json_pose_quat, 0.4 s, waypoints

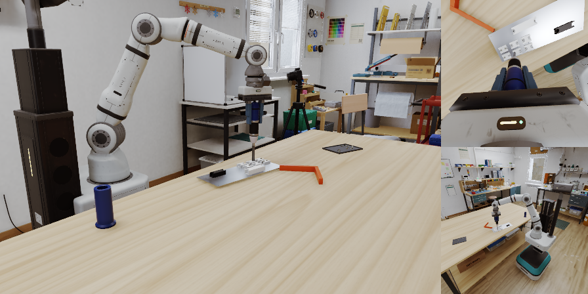R 400 -412 931, 0 0 -100, -89 46 0, 33. Base. Camera -601 -1089 1147, 74 62 -25, 64 -77 0
{"arm": {"position": [0.400, -0.412, 0.931], "rotation": [0.000, -0.520, 0.854, 0.000], "gripper": 0.033}, "base": [0.000, 0.000, 0.000]}

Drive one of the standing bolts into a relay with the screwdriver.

{"arm": {"position": [0.400, -0.412, 0.927], "rotation": [0.000, -0.520, 0.854, -0.001], "gripper": 0.000}}
